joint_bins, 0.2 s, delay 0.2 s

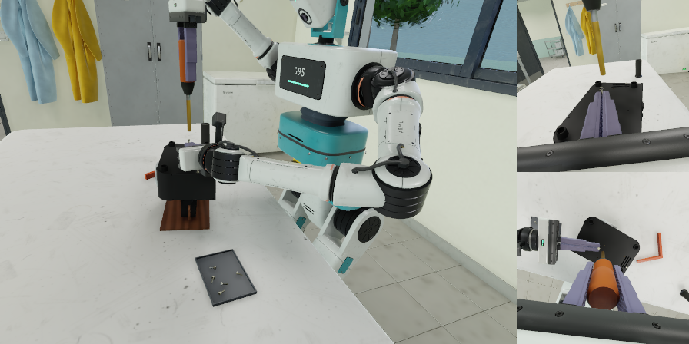R joints 131 15 -103 75 -51 99 59, 447 -56 1154, 0 0 -100, 0 -100 0, 36. L joints 62 45 -76 99 -35 39 -80, 455 -30 973, 0 -98 -20, -100 0 1, 2. Torso joints 331. Base. Camera 676 717 1257, -46 -79 -41, -88 48 6

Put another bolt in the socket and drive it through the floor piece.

128 128 128 128 128 128 128 1 128 127 128 128 128 128 128 0 128 128 128 128
